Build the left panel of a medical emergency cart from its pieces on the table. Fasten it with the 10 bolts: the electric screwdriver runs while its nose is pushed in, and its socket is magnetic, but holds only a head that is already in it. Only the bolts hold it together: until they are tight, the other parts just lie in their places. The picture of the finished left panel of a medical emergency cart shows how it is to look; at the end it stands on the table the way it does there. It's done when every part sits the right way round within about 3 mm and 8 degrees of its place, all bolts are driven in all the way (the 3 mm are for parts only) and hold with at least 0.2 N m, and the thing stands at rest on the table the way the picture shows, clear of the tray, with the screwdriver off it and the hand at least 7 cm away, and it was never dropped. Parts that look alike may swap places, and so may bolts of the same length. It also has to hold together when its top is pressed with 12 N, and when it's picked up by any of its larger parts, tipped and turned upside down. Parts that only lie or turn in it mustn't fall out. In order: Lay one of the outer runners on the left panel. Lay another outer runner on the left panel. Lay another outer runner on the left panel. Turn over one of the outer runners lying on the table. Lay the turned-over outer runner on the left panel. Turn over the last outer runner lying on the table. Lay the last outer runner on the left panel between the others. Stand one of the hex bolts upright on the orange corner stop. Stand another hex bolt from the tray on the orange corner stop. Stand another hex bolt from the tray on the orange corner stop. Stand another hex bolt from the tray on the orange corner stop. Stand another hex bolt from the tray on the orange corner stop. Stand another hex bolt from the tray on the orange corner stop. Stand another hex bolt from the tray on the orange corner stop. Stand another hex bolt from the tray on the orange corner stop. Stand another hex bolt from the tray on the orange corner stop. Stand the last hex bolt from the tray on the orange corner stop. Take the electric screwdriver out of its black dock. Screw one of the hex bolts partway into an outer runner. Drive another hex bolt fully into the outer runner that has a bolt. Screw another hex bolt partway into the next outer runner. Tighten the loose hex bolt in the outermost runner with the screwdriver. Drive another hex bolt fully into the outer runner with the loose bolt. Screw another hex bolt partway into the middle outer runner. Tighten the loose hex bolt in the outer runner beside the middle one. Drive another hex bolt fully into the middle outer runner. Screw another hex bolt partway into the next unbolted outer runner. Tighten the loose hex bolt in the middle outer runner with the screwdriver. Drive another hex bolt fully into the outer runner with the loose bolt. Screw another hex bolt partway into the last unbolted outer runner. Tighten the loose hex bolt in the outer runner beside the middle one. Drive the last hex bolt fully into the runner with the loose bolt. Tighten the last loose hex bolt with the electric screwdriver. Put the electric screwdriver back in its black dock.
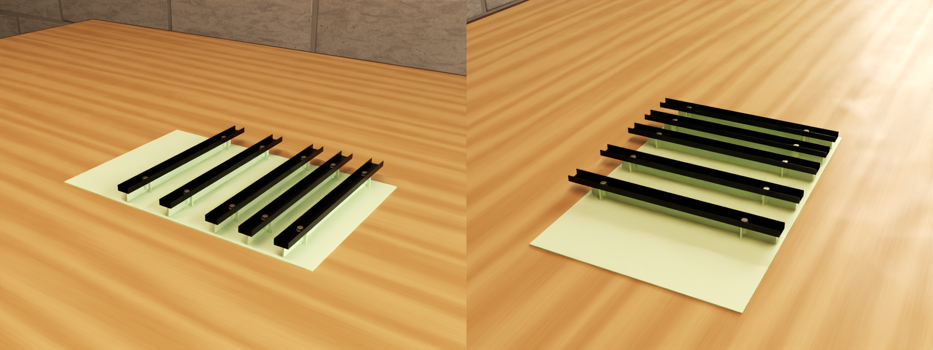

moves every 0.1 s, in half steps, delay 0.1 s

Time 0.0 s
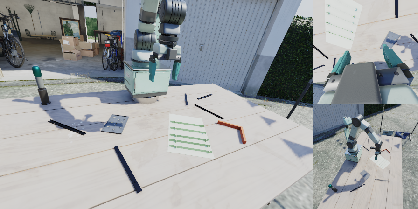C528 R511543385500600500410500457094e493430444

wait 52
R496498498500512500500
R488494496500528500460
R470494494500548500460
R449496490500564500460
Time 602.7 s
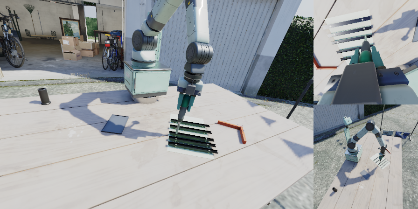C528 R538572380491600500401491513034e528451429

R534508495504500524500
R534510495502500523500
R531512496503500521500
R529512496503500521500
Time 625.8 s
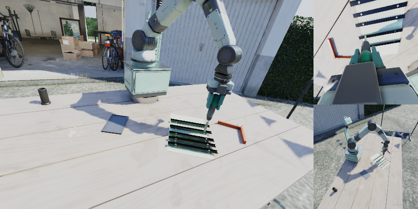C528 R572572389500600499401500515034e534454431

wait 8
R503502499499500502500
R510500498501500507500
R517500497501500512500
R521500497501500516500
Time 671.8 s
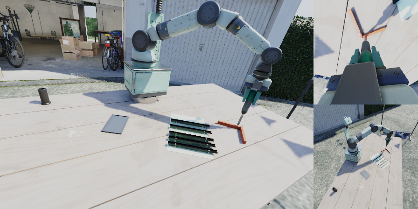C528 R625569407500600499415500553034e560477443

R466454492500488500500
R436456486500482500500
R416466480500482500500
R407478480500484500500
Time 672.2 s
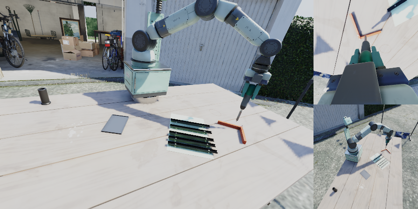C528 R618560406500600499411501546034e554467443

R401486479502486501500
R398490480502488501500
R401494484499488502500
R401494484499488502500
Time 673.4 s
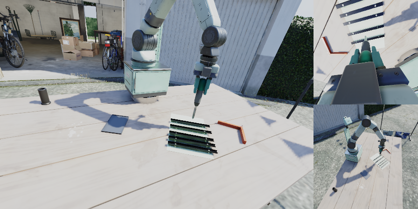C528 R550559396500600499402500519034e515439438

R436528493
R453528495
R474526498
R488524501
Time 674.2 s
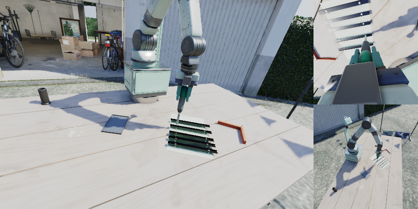C528 R537568395500600499401500515034e513441432

hold
hold
hold
hold
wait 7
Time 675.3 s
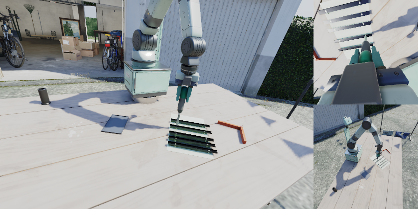C528 R537569395500600499401500515034e513441432

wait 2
R500500500
R498506499
R496512498501500498500
R498510499
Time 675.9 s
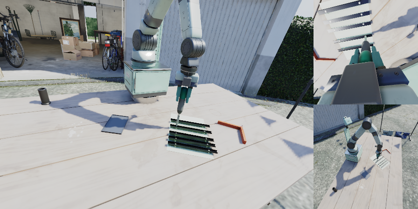C528 R536570394501600499401501515034e513442431

hold
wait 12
R500500500
R500502500
R500502500
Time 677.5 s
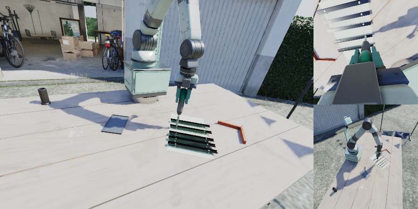C528 R536571394501600500401501515034e514443430

hold
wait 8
R500504500
R500506500
R500508500
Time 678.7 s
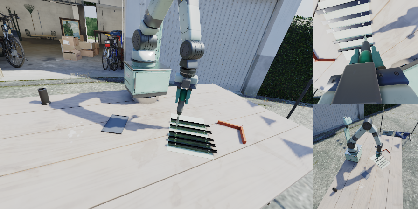C528 R536571394501600500401501515034e514443430

R500508500
R500508500
hold
hold
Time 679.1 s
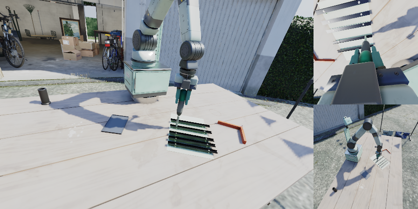C528 R536572394501600500401501515034e514443430

hold
hold
R500506500
hold
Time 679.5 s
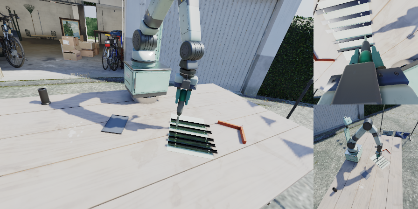C528 R536572394501600500401501515034e514443430

hold
R500506500
R500508500
hold
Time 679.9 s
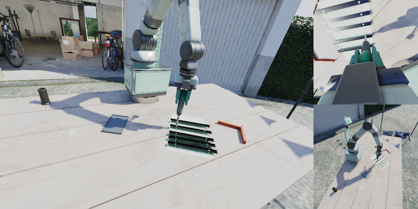C528 R536572394501600500401501515034e514443430

hold
hold
hold
hold
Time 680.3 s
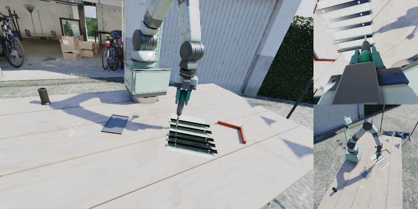C528 R536572394501600500401501515034e514443429

R502508501
hold
R500506500
hold
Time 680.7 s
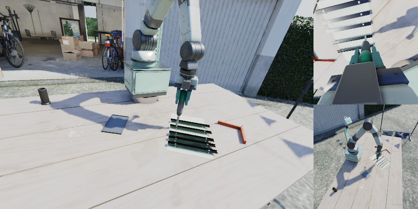C528 R537573394501600500401501515034e514443429

hold
hold
R502508501
hold
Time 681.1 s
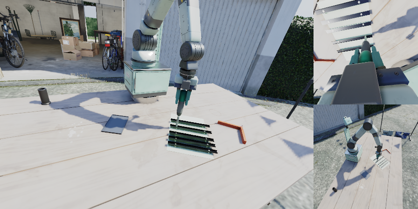C528 R536573394501600500401501515034e514443429

hold
R500506500
hold
hold
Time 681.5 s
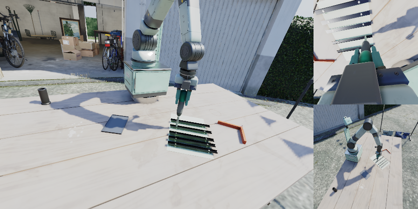C528 R537573394501600500401501515034e515444429

R500506500
R498506499
hold
hold
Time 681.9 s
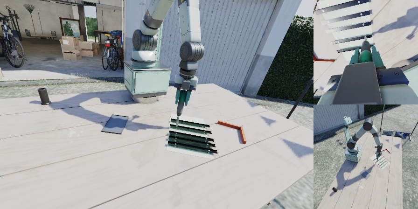C528 R536573394501600500401501515034e514444429

hold
R501506498
hold
hold
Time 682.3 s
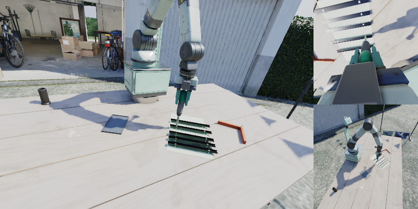C528 R536573394501600500401501515034e514444429

hold
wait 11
R505502498500500504500
R513496497500500509500
R518496496500500513500
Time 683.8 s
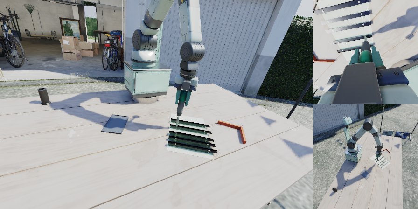C528 R537573394499600501401499515034e515444429

R524500496503500517500
R529502496503500521500
R531504496502500523500
R532508494504500524500
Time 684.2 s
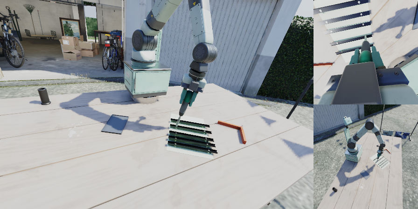C528 R542572393485599503402485515034e526448432

R532510494502500523500
R530510495503500521500
R524512496503500517500
R520510496500500513500
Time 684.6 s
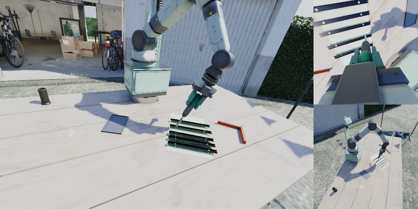C528 R549574392465593506408464514034e538457432

R514510498501500512500
R508506497
R503502499
R502498501
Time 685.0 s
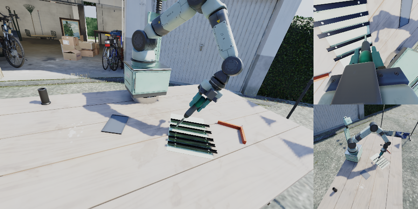C528 R552575392456589508412455514034e544463432

R504494500
hold
R503496499500500500500
hold
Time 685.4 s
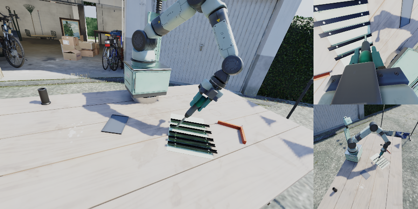C528 R552575392457590507411457514034e544463432

R500498500
hold
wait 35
R503488499
R505470498
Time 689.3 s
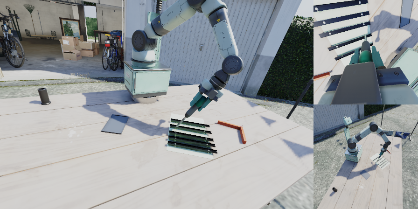C528 R553575392457590507411456514034e543462432

R518450500497504496500
R537438503493510487500
R553440506491514482500
R567452509491516482500
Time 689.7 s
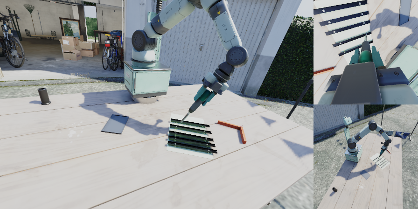C528 R558564392463593506409463520034e540455437

R578466510492514485500
R584474511494512486500
R586480512494512486500
R585486513496510487500
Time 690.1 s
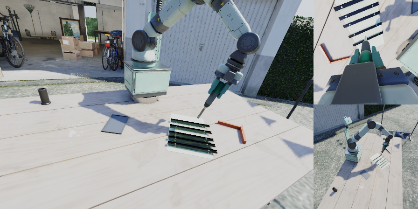C528 R576557394475597504408475532034e542456440

R586492516496510487500
R585494518496510487500
R586494521496510487500
R582498523496512487500
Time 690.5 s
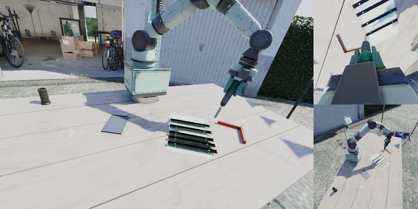C528 R593555397484599502409484539034e546459441

R582500523496512487500
R581504525497510487500
R570508521497510487500
R556512517496508489500
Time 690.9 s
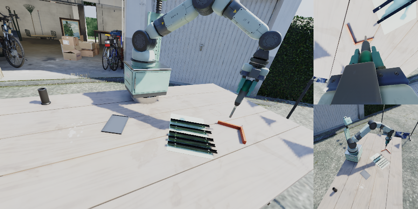C528 R613556403495600500412495547034e554466445

R541514512499506493500
R528516507
R517518502
R506514501
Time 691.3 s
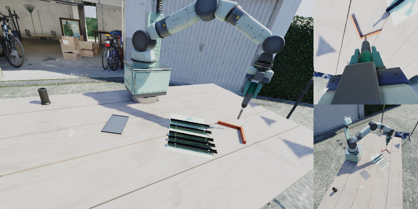C528 R621559405499600500414499551034e556470445

R500510500
R500506500
R500502500498500499500
R500500500
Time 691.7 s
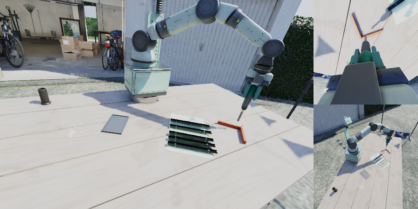C528 R622562405499600500414499551034e557472445

hold
hold
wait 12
R503500499
R513506493
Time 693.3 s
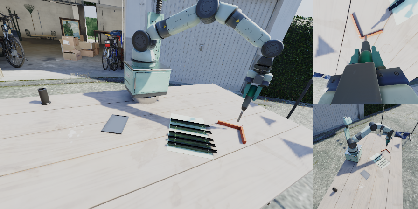C528 R622562405499600499414500551034e558472445

R523516485
R530524479498500499500
R530524479e513550478
R521516486
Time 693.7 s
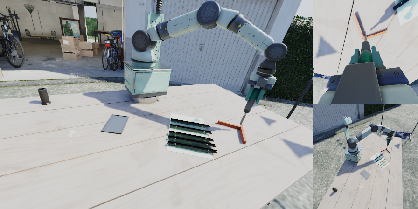C528 R627566402499600498414500551034e561482441

R508506493
hold
hold
hold
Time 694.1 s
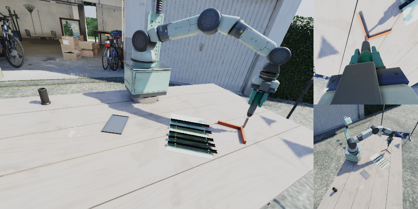C528 R629568400500600498414501551034e561484440

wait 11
R498498499501500498500
hold
hold
hold
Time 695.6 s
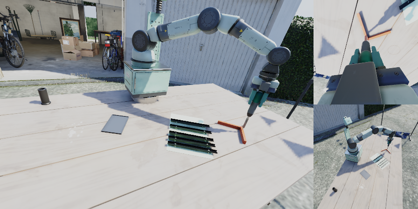C528 R628568400501600499414501551034e561484440

hold
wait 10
R500502500
R500506500
R500506500
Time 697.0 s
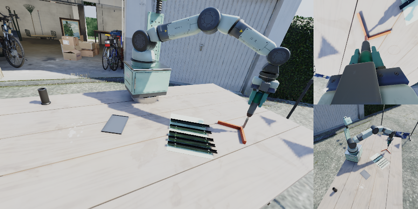C528 R628568400501600499414501551034e561484440

hold
hold
hold
hold
hold
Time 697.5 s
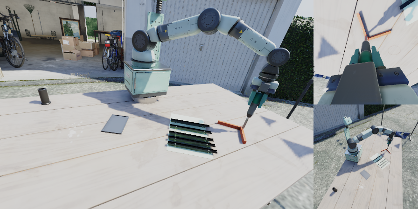C528 R628569400501600499414501551034e561484440

hold
hold
hold
hold
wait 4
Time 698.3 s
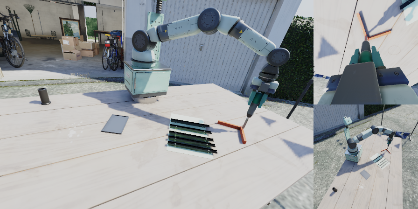C528 R628569400501600499414501551034e561484440

R500496500
R496478503500498500500
R487460504500494500500
R456458503500484500500
R420466500500476500500
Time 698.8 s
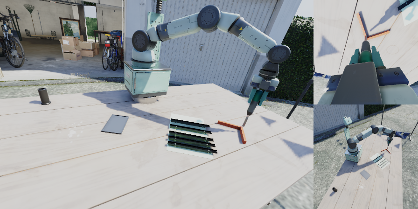C528 R626564401501600498412501547034e558476441

R402478500502476501500
R395488499501478503500
R394496501501480503500
R392500502502482501500
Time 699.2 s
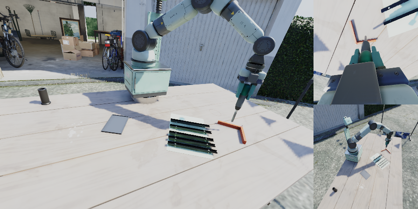C528 R607560401501600499406501533034e548461441

R395504504502482501500
R405508506501484503500
R420514507499488502500
R437516509500492500500
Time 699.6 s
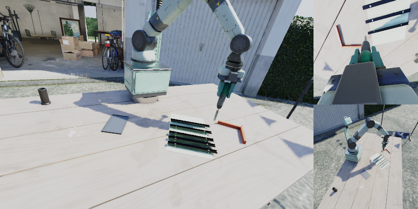C528 R582562402500600499402500518034e534448441

R460520504502496501500
R482522500
R494518499
R497512501
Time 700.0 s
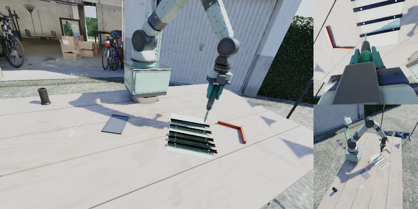C528 R575566403500600500401500516034e533448439

R499508502
R500504500
hold
hold
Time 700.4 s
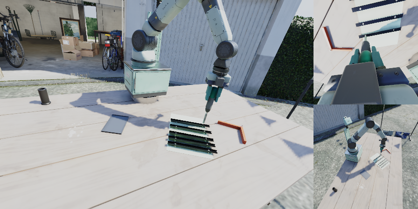C528 R574568403500600500401500516034e533449439

hold
hold
hold
hold
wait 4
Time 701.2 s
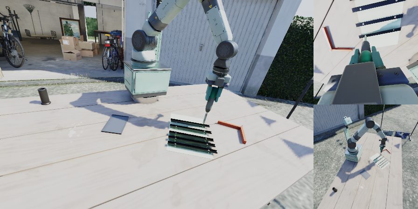C528 R575568403500600500401500516034e533449439

hold
hold
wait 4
R500504500
R501512498
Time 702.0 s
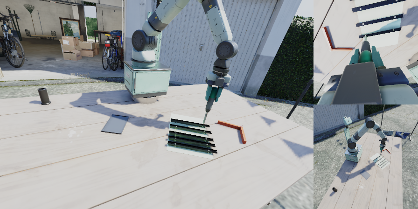C528 R575569403500600499401500516034e534449439

R501512498
hold
hold
hold
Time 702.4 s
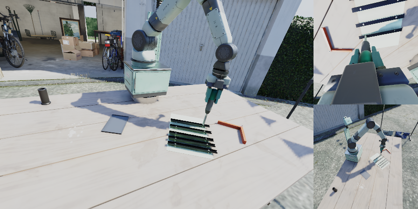C528 R575571403500600500401500516034e534450438

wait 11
R499500502
hold
hold
hold
hold
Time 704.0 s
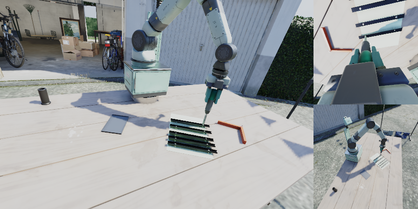C528 R575571403500600500401500516034e535450438

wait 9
R500500500
R500502500
R500502500
hold
hold
hold
hold
hold
hold
hold
hold
R500502500
R500504500
R500508500
